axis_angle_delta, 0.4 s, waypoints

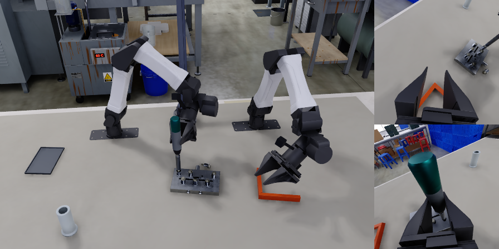R 351 -53 171, 85 -34 -39, -37 -93 -2, 30. L 481 201 110, 29 -72 -64, -93 -37 -1, 40. Camera 1211 -80 847, -81 6 -58, 8 100 -1

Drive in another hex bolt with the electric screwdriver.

right position: 0.1 0.1 -0.2; rotation: -0.84 -0.54 0.04 0.9; gripper: 2.0
left position: 0.0 0.0 0.0; rotation: 0.54 -0.79 -0.29 0.1
